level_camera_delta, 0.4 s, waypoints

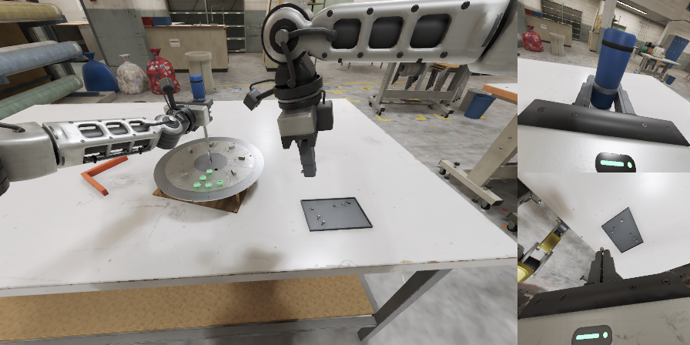R 92 223 297, 25 96 -8, 31 0 95, 2. L -169 214 623, 19 0 98, 98 -1 -19, 34. Base. Head -4 38. Camera 395, 0 62 79, 100 0 0

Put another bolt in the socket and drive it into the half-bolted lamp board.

R500500500500500500498 L488502502497500489466 B500500500
